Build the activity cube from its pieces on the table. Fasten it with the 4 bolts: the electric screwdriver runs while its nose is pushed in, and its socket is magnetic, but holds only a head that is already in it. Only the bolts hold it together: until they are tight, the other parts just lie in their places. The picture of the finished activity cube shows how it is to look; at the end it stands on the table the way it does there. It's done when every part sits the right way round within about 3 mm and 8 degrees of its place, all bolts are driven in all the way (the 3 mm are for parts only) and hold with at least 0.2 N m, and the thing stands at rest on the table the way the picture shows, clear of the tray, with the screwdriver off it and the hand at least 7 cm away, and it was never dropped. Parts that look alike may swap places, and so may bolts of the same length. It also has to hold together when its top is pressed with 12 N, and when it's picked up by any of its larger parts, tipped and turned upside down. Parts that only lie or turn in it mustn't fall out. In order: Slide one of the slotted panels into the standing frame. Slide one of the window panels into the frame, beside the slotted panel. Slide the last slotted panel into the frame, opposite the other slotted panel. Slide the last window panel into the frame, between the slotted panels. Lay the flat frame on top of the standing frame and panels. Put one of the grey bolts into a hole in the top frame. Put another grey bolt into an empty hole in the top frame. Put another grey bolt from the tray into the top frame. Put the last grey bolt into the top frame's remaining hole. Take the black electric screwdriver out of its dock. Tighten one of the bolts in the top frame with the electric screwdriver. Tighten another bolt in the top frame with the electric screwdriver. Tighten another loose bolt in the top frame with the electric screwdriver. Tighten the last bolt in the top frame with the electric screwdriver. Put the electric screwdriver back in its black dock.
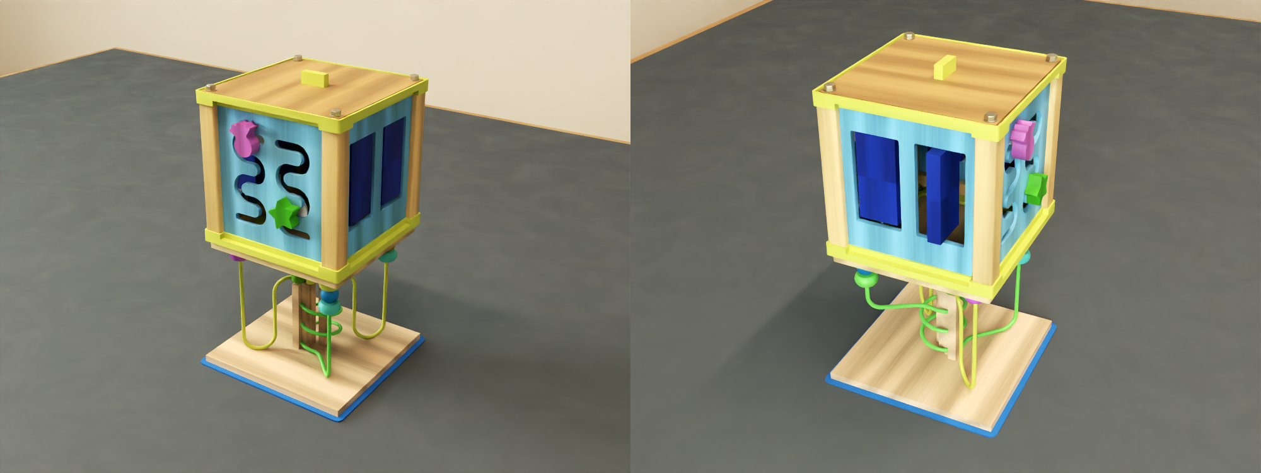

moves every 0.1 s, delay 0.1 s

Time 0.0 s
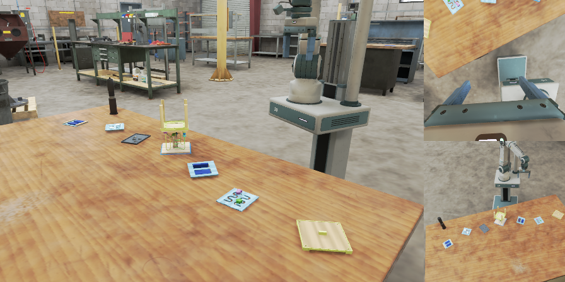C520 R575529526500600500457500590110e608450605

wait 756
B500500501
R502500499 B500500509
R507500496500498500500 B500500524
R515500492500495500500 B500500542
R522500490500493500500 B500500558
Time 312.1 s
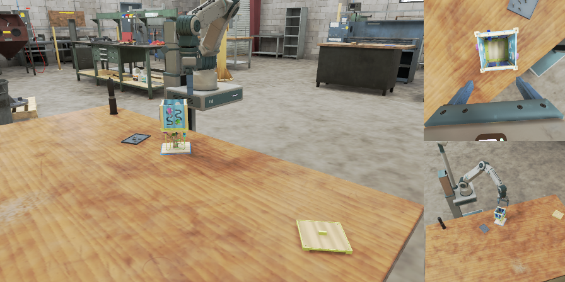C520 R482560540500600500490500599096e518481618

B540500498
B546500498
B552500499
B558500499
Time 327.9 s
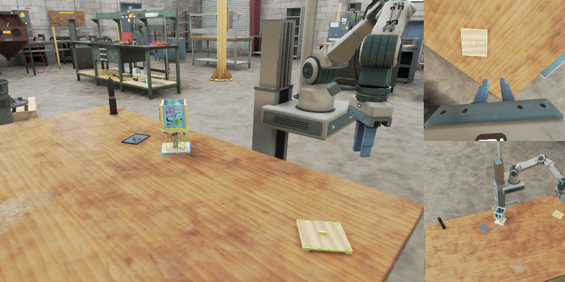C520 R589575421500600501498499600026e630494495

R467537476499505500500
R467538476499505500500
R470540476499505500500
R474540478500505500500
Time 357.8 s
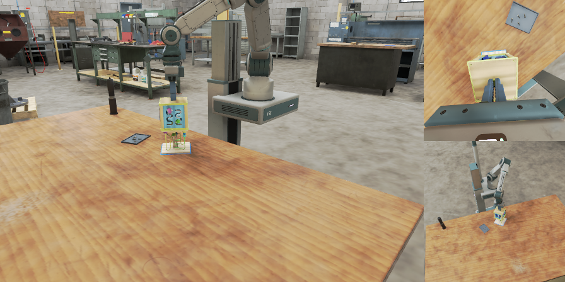C520 R465568543500600500490500600004e540471565

hold
R499501500500500500500
R499502499
hold
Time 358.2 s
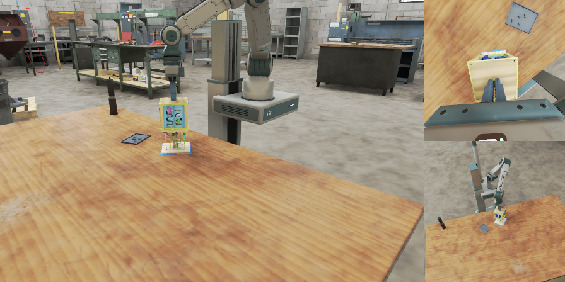C520 R465568543500600500490500600004e540471565

R500503500
hold
hold
hold
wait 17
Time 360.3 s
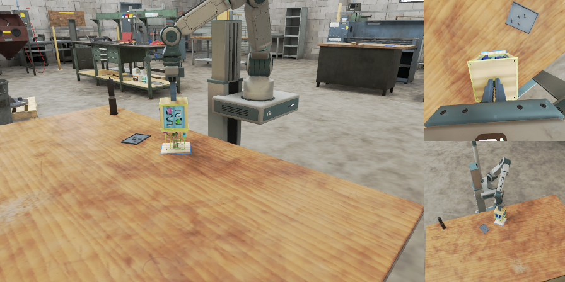C520 R465569543500600500490500600004e540471565

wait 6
R500501501499500500500
R499500501497500500500
hold
hold
R500500500
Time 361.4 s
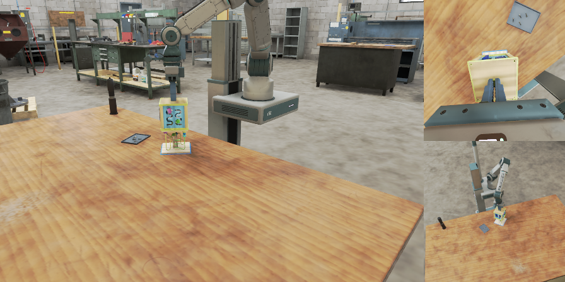C520 R465569543500600497490503599004e540470566

R500500500500500500500
R501500500
hold
hold
R500500500
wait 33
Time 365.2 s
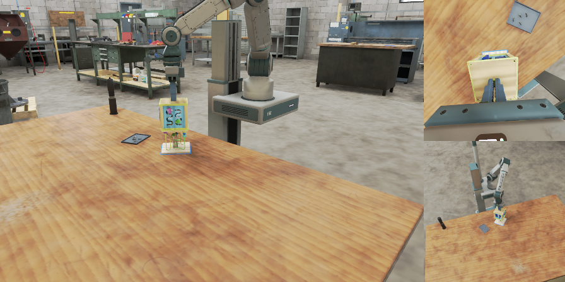C520 R465569543500600497490503599004e540470566

hold
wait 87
R500500500500500500522
hold
hold
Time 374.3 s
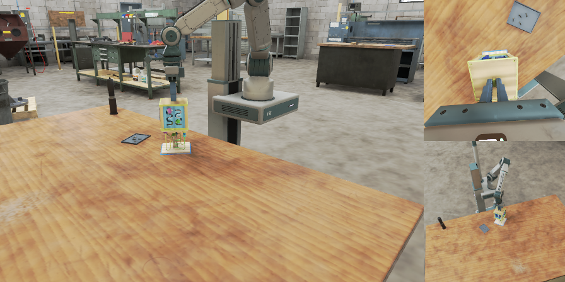C520 R465569543500600497490503599024e540470566

hold
R500499500
R499495500
R496491502
R490488506500499500500
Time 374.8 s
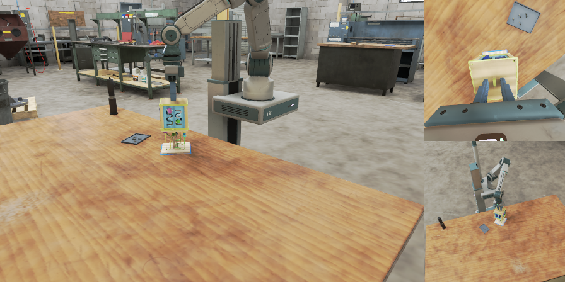C520 R465568543500600497490503599026e540470566

R482488512500498500506
R473490519500496500500
R466494524500495500500e477507502
R462500527500495500500
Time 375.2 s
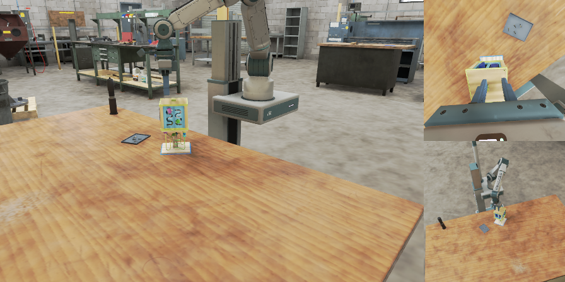C520 R454563550500600497485503599032e533470568

R461509526501494501500
R463519526501494501500
R467530524501494500500
R470538523501494500500
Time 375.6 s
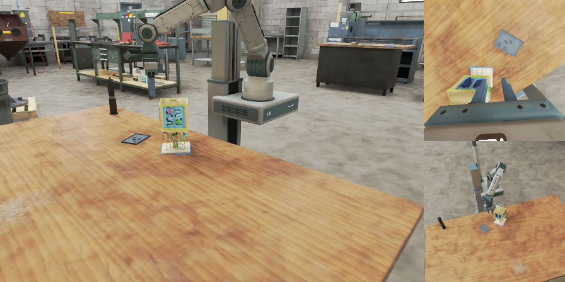C520 R441568559500600498478502598032e523475568

R472543520500494501500
R474546519500494501500
R475547518500494501500
R477548518501494500500
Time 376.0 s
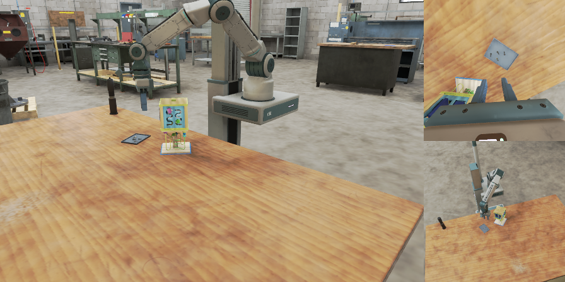C520 R429586568500600499469501595032e509485568

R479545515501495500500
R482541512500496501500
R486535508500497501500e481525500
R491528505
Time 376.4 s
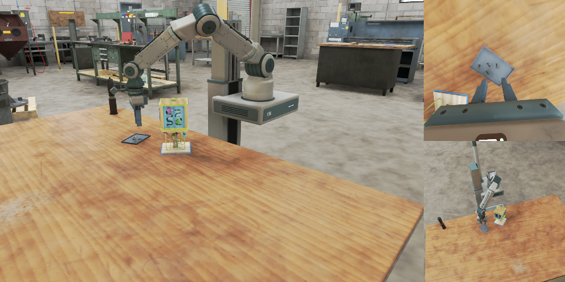C520 R421604573500600500463500593032e496497569

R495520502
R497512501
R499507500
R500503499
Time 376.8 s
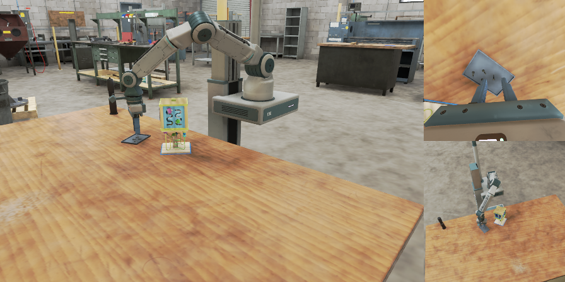C520 R419612574500600500462500593032e491503569

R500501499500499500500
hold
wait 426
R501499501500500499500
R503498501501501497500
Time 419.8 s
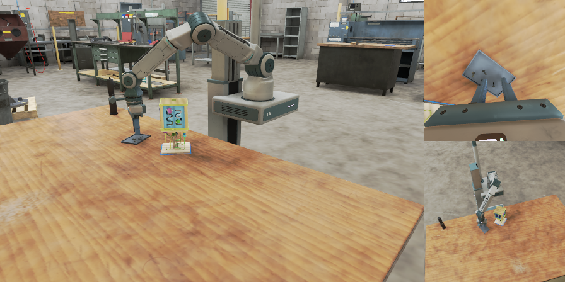C520 R419612574500600500462500592032e491504568

R506497502503502493500
R510496503505503487500
R512497504506503483500
R513498504507503481500
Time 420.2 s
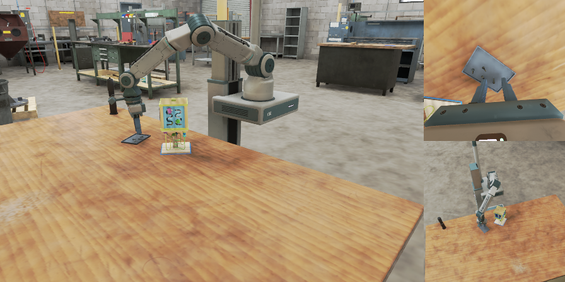C520 R421611575510599504464500593032e490507568

R511500503506503484500
R508501502504502489500
R504502502502501494500
R502501501
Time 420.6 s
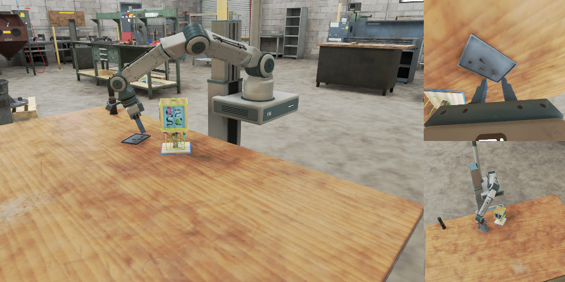C520 R425611576532594511467500595032e484516570

hold
hold
hold
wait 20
R500501500500500500496
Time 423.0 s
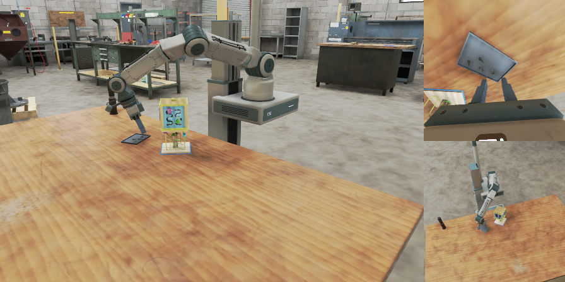C520 R426611576533594511468500595032e484516570

R501503499
R501506499500500500496
R502509499
R501510500500500500496
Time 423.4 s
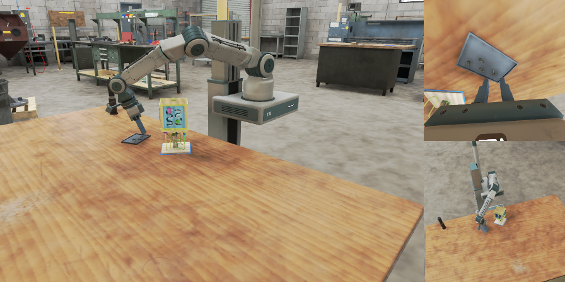C520 R426613576533594511468500595024e484517569

R501509500
R500507500500500500496
R499506500
R499504500500500500496
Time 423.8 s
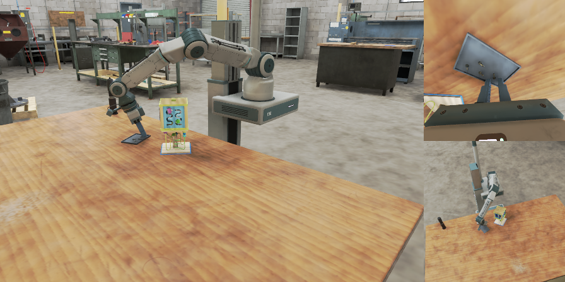C520 R426616576534593511468500595016e484519569

hold
hold
R500500500500500500497
hold
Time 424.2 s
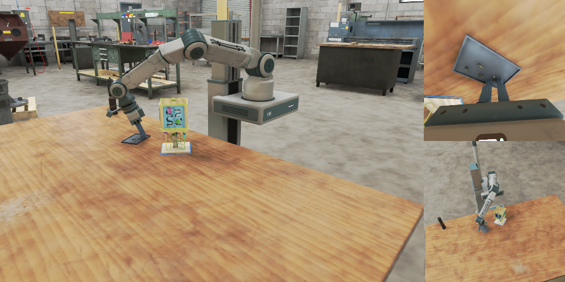C520 R426617576534593511468500595012e483519569

R500500500500500500497
hold
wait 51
R500499500
R501495500500499500500
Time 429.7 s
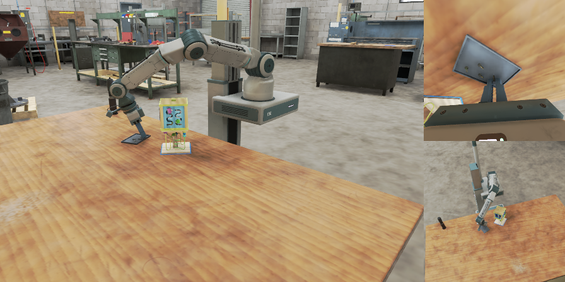C520 R426617576534593511468500595006e483519569

R503489499500498501500
R505479497501494503500
R506470496503489504500
R508460495505483506500e530469482
